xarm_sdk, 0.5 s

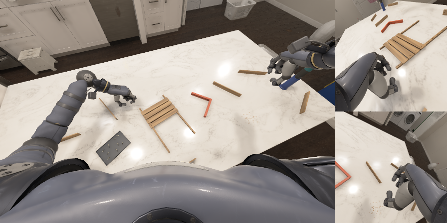R 419 -401 275, 0 0 -100, 98 -21 0, 17, tips 17 25 107, 17 69 108, 7 44 74, -10 40 66, -22 39 59. L 448 209 55, -23 -14 -96, -31 95 -7, 10, tips 18 -29 107, 18 -65 108, 6 -43 74, -10 -40 66, -22 -39 60. Base. Camera 114 -2 595, 47 -1 -89, -2 -100 0
right.set_servo_cartesian([419.0, -400.7, 274.7, 179.9, 0.2, 77.9])
right.set_gripper_position(151)
right.move_thumb(17.0, 24.5, 106.8)
right.move_index(16.9, 69.3, 108.0)
right.move_middle(6.6, 43.8, 74.5)
right.move_ring(-10.1, 40.2, 65.9)
right.move_little(-21.5, 39.0, 59.4)
left.set_servo_cartesian([447.8, 208.7, 54.5, -176.1, -15.2, -162.9])
left.set_gripper_position(87)
left.move_thumb(17.6, -29.2, 106.6)
left.move_index(18.0, -64.8, 107.9)
left.move_middle(6.3, -43.3, 73.8)
left.move_ring(-9.8, -40.0, 65.7)
left.move_little(-21.5, -39.2, 59.6)
base.move(0.0, 0.0, 0.0)

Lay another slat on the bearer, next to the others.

right.set_servo_cartesian([419.1, -400.8, 274.9, 179.9, 0.3, 77.9])
right.move_thumb(17.4, 23.9, 107.2)
right.move_index(17.0, 69.0, 107.9)
right.move_middle(6.6, 43.9, 73.7)
right.move_ring(-10.2, 40.2, 65.7)
right.move_little(-21.4, 38.9, 59.0)
left.set_servo_cartesian([451.5, 321.4, 46.6, -179.2, -10.0, -141.6])
left.set_gripper_position(89)
left.move_thumb(17.6, -29.0, 106.6)
left.move_middle(6.3, -43.3, 74.8)
left.move_little(-21.3, -39.1, 59.1)
base.move(0.1, 0.0, 0.0)
